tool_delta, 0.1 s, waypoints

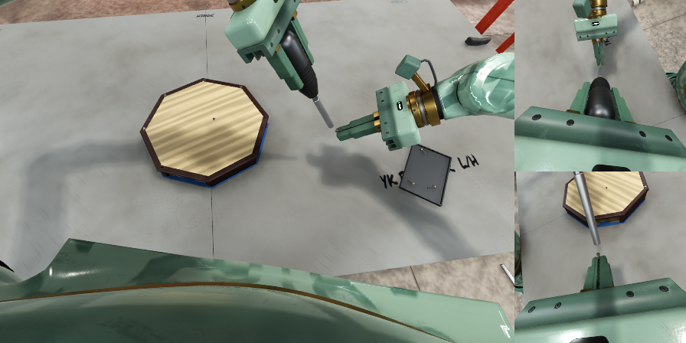R 181 372 266, -73 68 10, 13 0 99, 2. L 66 232 284, 57 82 -8, -41 20 -89, 36. Base. Camera 488, 0 90 43, 100 0 0

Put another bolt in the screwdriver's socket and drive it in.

R507501503499500501498 L500500499500499500478 B499501500
